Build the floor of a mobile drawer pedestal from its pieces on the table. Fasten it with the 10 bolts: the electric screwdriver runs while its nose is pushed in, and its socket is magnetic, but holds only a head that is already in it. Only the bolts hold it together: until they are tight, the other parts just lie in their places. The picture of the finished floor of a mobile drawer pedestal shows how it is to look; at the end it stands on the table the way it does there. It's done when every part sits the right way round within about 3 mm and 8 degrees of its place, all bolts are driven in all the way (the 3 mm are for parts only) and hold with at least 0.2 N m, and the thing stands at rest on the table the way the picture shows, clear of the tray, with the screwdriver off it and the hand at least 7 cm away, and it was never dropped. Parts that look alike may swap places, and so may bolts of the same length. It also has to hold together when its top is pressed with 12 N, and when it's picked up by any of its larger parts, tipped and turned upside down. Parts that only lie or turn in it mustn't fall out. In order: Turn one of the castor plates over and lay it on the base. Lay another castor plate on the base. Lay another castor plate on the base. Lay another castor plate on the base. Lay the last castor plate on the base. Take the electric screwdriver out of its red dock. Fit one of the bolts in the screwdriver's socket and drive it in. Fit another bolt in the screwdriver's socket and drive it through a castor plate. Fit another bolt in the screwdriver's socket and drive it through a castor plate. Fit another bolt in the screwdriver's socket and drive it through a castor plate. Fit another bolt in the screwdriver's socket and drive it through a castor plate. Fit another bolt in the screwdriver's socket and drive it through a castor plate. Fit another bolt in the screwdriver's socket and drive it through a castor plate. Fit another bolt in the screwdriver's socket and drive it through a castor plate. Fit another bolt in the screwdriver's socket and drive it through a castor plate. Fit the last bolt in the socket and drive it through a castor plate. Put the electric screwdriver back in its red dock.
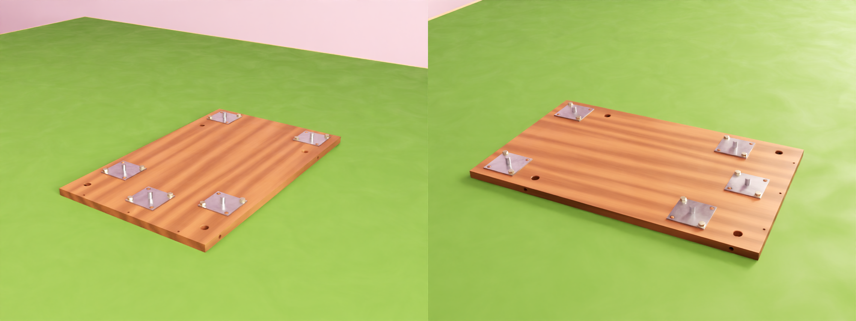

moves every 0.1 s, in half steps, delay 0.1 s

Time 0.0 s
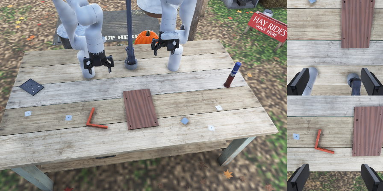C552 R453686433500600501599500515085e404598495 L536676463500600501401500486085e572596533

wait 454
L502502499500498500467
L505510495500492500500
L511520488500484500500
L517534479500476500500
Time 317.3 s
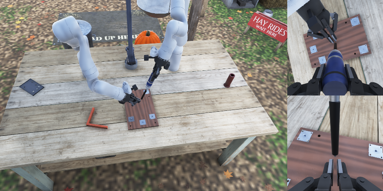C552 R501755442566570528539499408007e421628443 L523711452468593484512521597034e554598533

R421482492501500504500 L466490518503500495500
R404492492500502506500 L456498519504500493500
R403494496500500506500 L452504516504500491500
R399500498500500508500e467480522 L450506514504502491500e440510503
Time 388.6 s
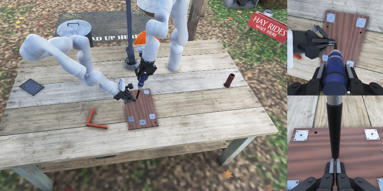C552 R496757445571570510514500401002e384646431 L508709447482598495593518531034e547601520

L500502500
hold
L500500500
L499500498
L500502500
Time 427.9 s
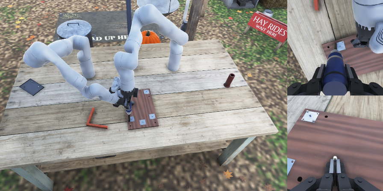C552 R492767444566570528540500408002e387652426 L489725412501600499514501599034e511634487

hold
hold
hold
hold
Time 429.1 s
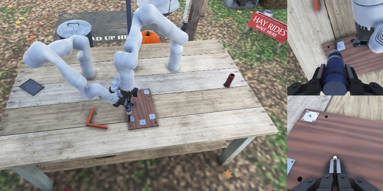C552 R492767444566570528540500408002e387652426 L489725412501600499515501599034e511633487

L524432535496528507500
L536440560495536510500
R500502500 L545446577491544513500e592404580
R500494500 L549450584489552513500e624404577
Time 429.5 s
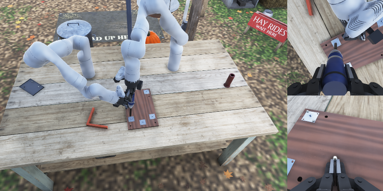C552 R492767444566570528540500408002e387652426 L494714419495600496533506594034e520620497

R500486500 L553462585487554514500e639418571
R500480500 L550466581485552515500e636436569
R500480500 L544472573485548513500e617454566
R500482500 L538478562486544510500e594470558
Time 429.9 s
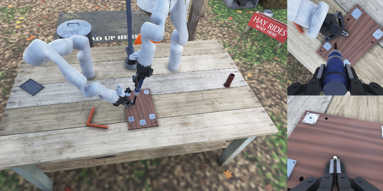C552 R492764444565570528539500408002e387649427 L504706437482598491566519573034e547603513

R502484499 L536484554486540510500
R502484499 L530494548486536508500e560486551
R499482498 L524502541486532508500
R500482500 L516508533487528506500
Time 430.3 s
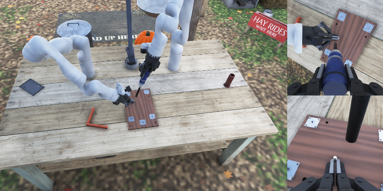C552 R492761444565570528539500408002e387646430 L511703448472595488581530550034e565597525

R500484500 L513512515489522505500
R501488502 L505514505493516504500
hold
L500500500500502500500
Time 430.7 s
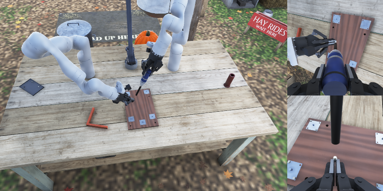C552 R492758444565570528539500408002e387643432 L514705453466593485588537531034e568597530

hold
hold
hold
hold
hold
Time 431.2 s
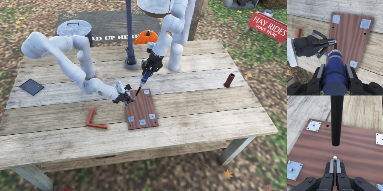C552 R492757444565570528540500408002e387643432 L514706453465593486588538529034e568597530

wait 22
L500500500
L498504501
L494510500
L493516498
L493516498
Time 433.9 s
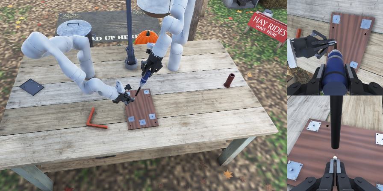C552 R492757444565570528540500408002e387643432 L514707453465593486588538529034e568597529

L496516499
L496512499
L498510499
R499498498 L498506499
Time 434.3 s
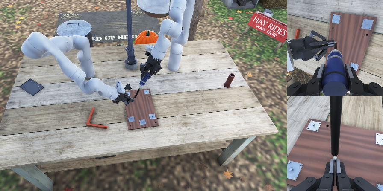C552 R492757444565570528540500408002e387643432 L513711452465593486588538529034e567597527

L498506499
L498504499
hold
L500500500
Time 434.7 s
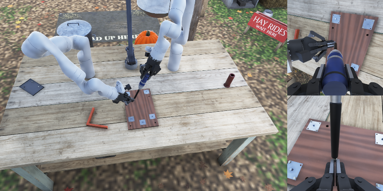C552 R492757444565570528540500408002e387643432 L512713452465593486588538529034e566597525

L500502500
hold
L500500500
R501500502 L498500499501498502500
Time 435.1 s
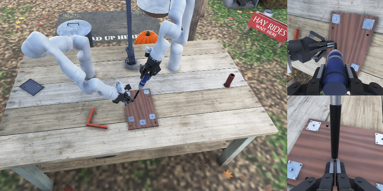C552 R492757444565570528539500408002e387643432 L512713452465593486588538529034e566597525

L498502499505484503500
L498500501512470505500
L498500501516456506500
L498498501519448507500e487500504
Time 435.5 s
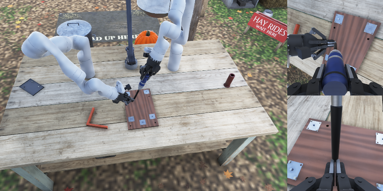C552 R492757444565570528540500408002e387643432 L512713452465593486581537544034e566597525

L498498501521444509500e479500508
L498498501521444509500e477500509
L498500501521444509500e477500509
L498500501519446509500e477502507
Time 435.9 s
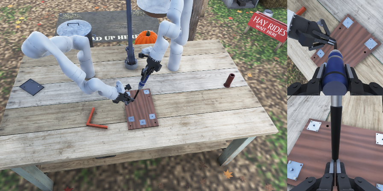C552 R492757444565570528540500408002e387643432 L512713452467593485553531578034e562597526

L500500500519448509500e475502507
L498498501519450507500
L499498498519452507500
L500498500519452507500
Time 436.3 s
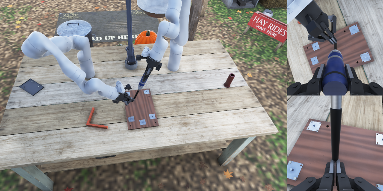C552 R492757444565570528540500408002e387643432 L511713452467593485517521596034e558598528

L500500500517458508500
L500500500512466505500
L500498500505488503500
L500498500496512499500
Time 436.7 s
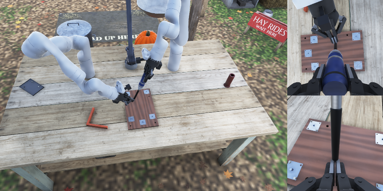C552 R492757444565570528540500408001e387643432 L512714452467593486488511599034e556598528

L500498500489530497500
L500500500487536498500
R500500500 L500500500491526496500
L498500501496512499500
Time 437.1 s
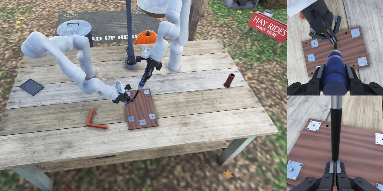C552 R492757444565570528539500408002e387643432 L512714452467593486507517598034e557598528

hold
hold
L499498502500500500500
hold
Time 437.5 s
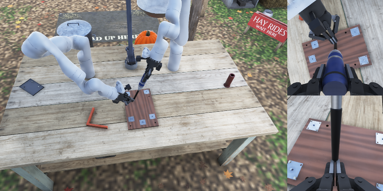C552 R492757444565570528540500408002e387643432 L512714452467593486512519597034e557598528

hold
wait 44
R500500500500500500514
hold
R498498499500500500504 L502496499
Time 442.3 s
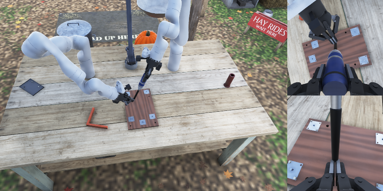C552 R492757444565570528540500408002e387643432 L511714452467593485512519597034e557598528

R493492496 L504488501
R481484493502502499500 L510478499
R464476490505508505500e484466530 L517472495500500500500
R447474488509514510500 L524474489501500498500
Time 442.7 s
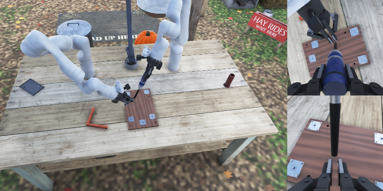C552 R490755444566570528539500408010e385642433 L512712452467593486512519597034e559598529

R430480489513516511500 L527484480501500496500
R412490490516520512500 L526494476502500493500
R400494491517524516500 L527502469504500491500e466508476
R396494494520526517500 L524502468504500491500
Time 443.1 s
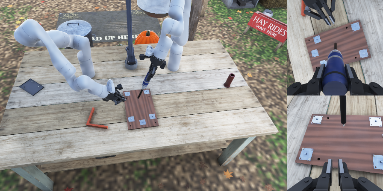C552 R476751441563573526527511404010e379632443 L518708449470595487513517598034e558598528

R393496497520528519500 L518504468505500488500
R394498499521532521500 L513504467504500486500
R394500499523536523500e502460549 L513504467504500486500
R393500497523538523500 L513506467504500486500
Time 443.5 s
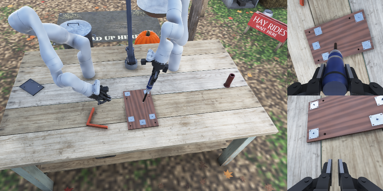C552 R453750441559578523503527404010e374624454 L522709442478597491514513598034e550600521

R396500494523540523500 L512510468504500486500
R396498494524542524500 L510512468504500486500
R397498496524544526500 L513512467505500488500
R399498502522548527500 L516512468505500488500
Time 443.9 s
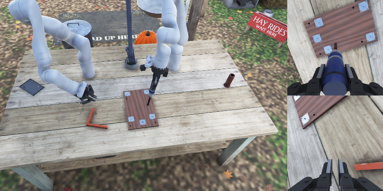C552 R430750440552583520470541414010e374617464 L524711435489599494515508599034e542604513

R398500508522550525500 L516516468503500489500
R397500511522550525500 L515518471503500489500
R398500513522552525500 L514522475504500491500
R401498516520554526500 L508524483502500493500
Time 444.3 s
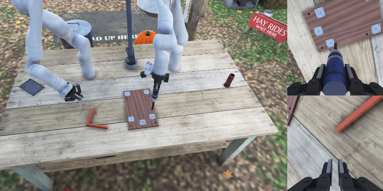C552 R408749442544588517434544439010e377612470 L528715428498600498515503599034e535609504

R400496520517554524500 L500522492501500496500
R402496522515554525500 L499516496
R402496528515556525500 L498506499
R406498533513556523500
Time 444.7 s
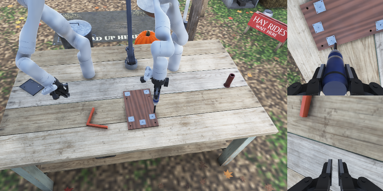C552 R387749446534593513410536477010e379609475 L529720426501600499516501599034e532612500

R404500536510556522500
R407502539510556520500
R411504544510556520500
R415508551507554519500
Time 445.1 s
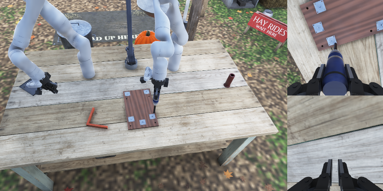C552 R366748454524597508405522521010e379607479 L528720426501600499516501599034e532612500

R416512555505552517500
R416512555505550517500
R416510555504548515500
R418508555502548514500
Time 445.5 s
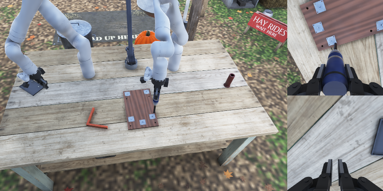C552 R350750464516599505416511553010e377607482 L528720426501600499516501599034e532612500

R422512554501546512500
R427518550501542512500
R435522543499538513500
R447526534499534511500
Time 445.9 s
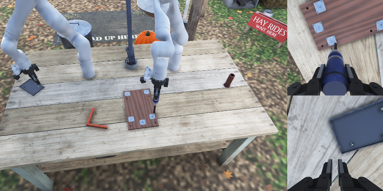C552 R333752476508600503439503579010e370609483 L528720426501600499516501599034e532612500

R466532520498532509500
R482536509498528507500
R494528502498524507500
R500520500500518506500
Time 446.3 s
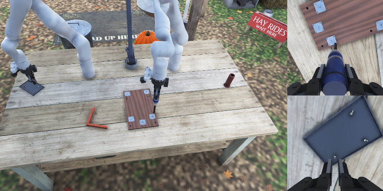C552 R323760482501600500463500593010e363613482 L528720426501600499516501599034e532612500

R499508498499508504500
hold
hold
R502500499500500500500
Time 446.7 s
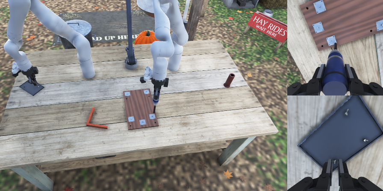C552 R323762482499600500471500596010e362614481 L528720426501600499516501599034e532612500

hold
hold
hold
hold
